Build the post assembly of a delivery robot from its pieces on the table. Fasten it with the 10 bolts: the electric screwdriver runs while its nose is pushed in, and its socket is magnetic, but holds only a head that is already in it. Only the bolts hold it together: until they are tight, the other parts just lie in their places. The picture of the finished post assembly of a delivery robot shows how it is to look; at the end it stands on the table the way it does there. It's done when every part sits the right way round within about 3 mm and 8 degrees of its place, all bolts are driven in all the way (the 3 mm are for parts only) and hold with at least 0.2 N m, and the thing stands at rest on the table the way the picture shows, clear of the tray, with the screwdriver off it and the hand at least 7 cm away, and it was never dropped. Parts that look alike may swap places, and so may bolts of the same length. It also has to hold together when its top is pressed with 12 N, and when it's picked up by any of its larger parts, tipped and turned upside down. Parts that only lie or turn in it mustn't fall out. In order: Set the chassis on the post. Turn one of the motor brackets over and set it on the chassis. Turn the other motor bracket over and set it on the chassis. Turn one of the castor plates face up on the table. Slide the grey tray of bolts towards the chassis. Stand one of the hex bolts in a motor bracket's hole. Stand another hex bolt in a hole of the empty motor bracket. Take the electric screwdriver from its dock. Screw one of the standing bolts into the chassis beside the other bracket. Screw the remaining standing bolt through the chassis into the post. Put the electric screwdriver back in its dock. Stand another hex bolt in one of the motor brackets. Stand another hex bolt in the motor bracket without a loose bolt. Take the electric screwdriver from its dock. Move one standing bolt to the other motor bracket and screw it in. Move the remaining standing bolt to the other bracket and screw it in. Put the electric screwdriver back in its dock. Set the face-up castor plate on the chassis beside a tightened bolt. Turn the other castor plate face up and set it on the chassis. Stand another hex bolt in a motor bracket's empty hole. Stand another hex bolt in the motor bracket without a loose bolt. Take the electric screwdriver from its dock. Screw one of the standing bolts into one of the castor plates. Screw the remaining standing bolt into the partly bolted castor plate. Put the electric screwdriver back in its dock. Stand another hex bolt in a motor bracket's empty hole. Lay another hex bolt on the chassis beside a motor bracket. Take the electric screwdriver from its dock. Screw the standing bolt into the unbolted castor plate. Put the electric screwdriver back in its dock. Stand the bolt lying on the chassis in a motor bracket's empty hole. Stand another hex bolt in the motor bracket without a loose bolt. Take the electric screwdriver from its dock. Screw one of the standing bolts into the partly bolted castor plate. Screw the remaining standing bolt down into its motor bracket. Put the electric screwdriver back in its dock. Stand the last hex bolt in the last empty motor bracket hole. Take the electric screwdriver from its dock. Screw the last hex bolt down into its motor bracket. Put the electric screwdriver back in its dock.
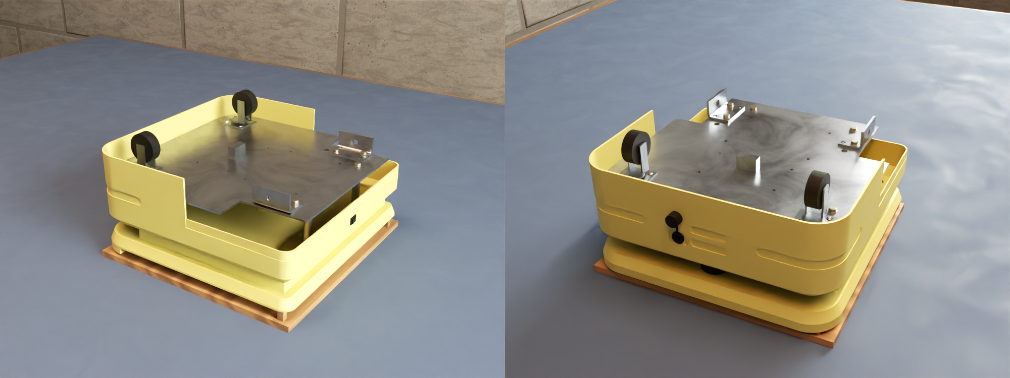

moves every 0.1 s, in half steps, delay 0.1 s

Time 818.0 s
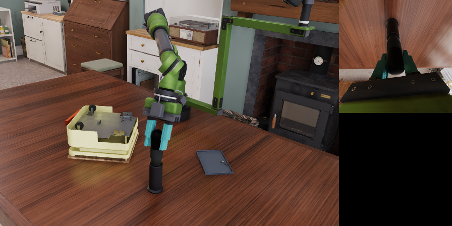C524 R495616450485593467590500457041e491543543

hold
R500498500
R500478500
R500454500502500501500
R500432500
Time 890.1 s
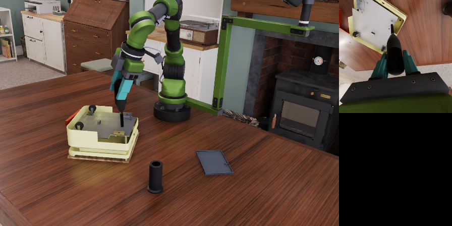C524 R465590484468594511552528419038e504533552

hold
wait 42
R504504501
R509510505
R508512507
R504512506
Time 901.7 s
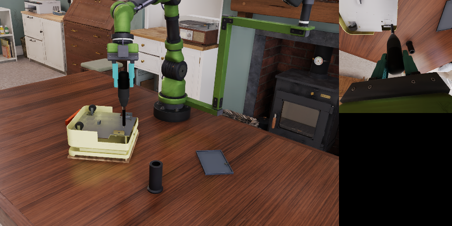C524 R468588494506594468599499514037e503522580

hold
hold
hold
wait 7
R497486503
R493466508498500499500
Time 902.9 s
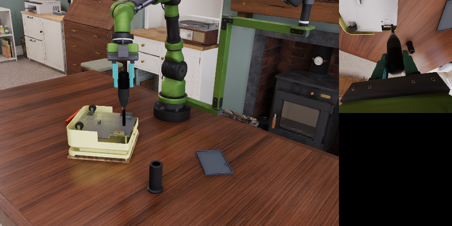C524 R468588494506594468599499514037e503522580

R485442516
R477426525
R467418535
R459422544497500501500
R453430550
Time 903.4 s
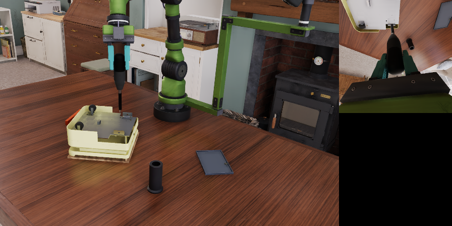C524 R464573500506594467599498514037e504522583

R445442558
R441460565
R436480570498500499500
R435500569
R437522568
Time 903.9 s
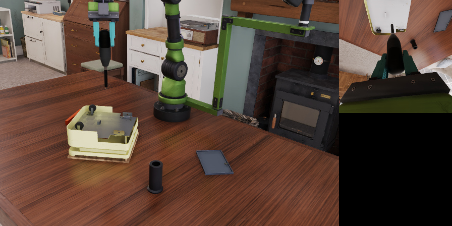C524 R449560516506594466599499514037e503522586

R441542563500500500500
R447558559497500501500
R455570549
R463578541
R472578532
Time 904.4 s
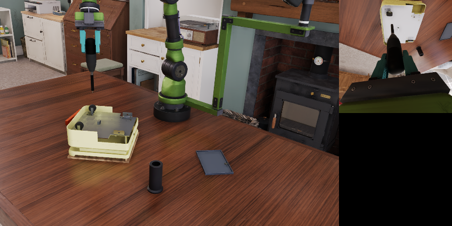C524 R434572532506593464599499514037e501522587

R480572524500502500500
R489560513
R495544507
R499524502
R499510502
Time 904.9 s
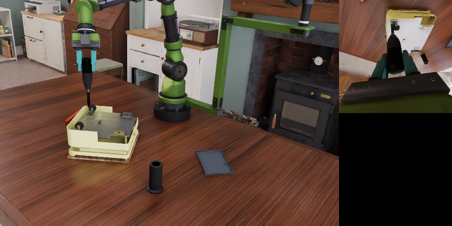C524 R430590537506593463599499514037e498522586

R500500500
hold
hold
hold
hold
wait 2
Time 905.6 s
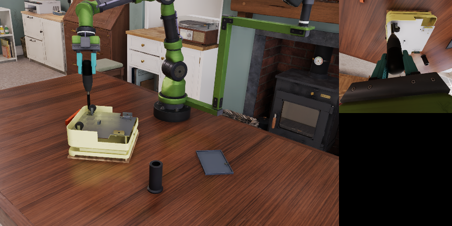C524 R430591537506593464599499514037e498522586

hold
hold
hold
hold
hold
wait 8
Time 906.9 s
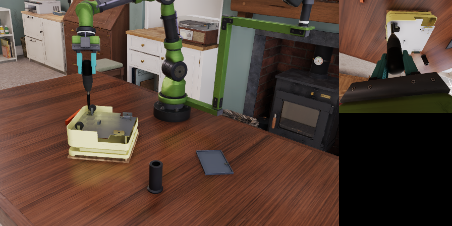C524 R430591537506593464599499514037e498522586

hold
hold
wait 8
R498502499
R496504499
R498508499
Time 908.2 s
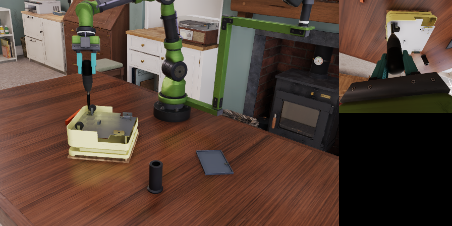C524 R430592537506593464599499514037e497522586

R500508500
R501506503
R499504504
R499504504
R499504502
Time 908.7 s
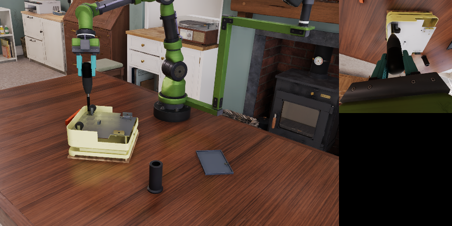C524 R429594537506593464599499514037e497523586

R500498500
hold
hold
hold
hold
hold
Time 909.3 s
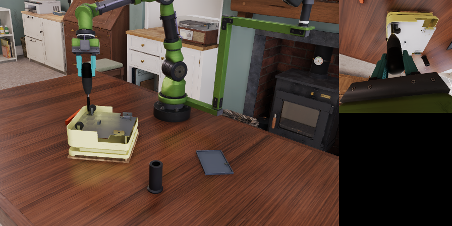C524 R429594537506593464599499514037e497523586

hold
hold
hold
R501500498
R503500493
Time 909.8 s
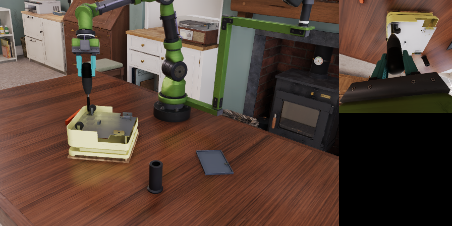C524 R429594537506593464599499514037e497523586

hold
hold
R497500501
R495500507
hold
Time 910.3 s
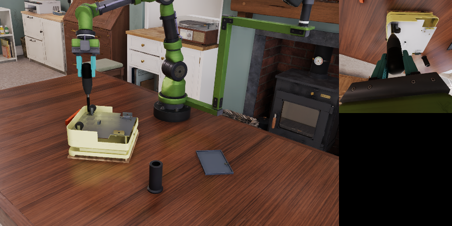C524 R429594537506593464599499514037e497523585

R500500506
R501500503
R501500498
hold
hold
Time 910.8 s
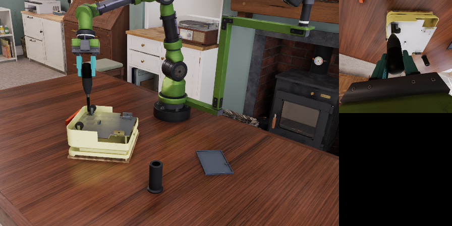C524 R429594537506593463599499514037e497523586

hold
hold
hold
hold
hold
hold
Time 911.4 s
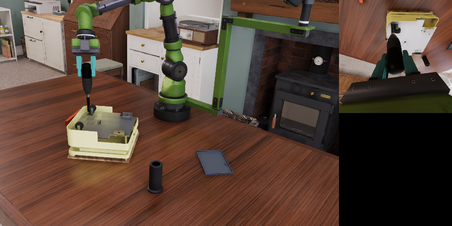C524 R429594537506593464599499514037e497523585

hold
hold
hold
hold
hold
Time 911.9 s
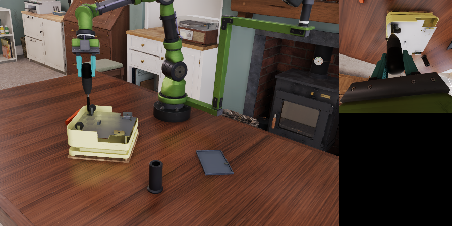C524 R429594537506593464599499514037e497523586

hold
hold
hold
hold
hold
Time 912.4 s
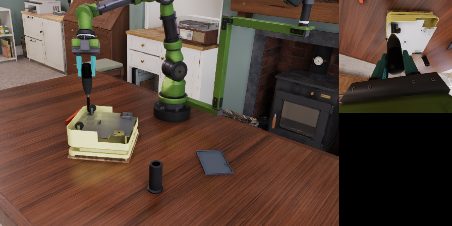C524 R429594537506593464599499514037e497523586

hold
hold
hold
R500502500
R500506500
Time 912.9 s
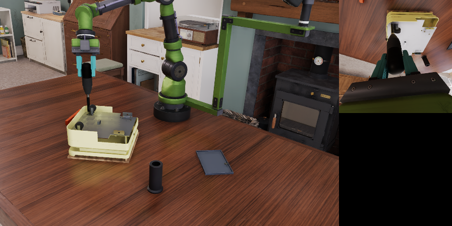C524 R429594537506593464599499514037e497523586

R500508500
R500508500
R500508500
hold
R500508500
